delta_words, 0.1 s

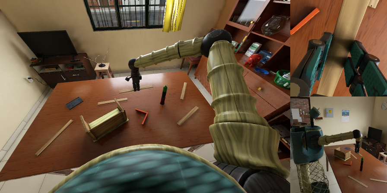R -80 614 664, 0 100 0, -26 0 97, 31. Base. Head -10 48. Camera 837, 0 74 67, 100 0 0

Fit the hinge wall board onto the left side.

R left 34 up 22 near 40 tipnear 1 ccw 4 close 3 B500500500
